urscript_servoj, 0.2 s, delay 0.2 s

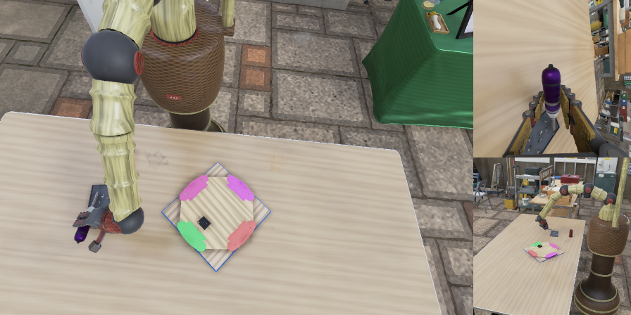R joints 1 68 20 61 -64 55 -122, 715 -220 63, -3 -74 -67, -17 -66 73, 34. Torso joints 359. Base. Camera 858 241 959, -45 4 -89, -7 99 8
servoj([0.0224, 1.1834, 0.3416, 1.0572, -1.1087, 0.9684, -2.1257])
rq_move(190)
set_torso([0.359])
set_base([0.000, 0.000, 0.0000])

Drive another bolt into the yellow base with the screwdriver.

servoj([0.0354, 1.2116, 0.3199, 1.0260, -1.0637, 1.0020, -2.1397])
rq_move(215)
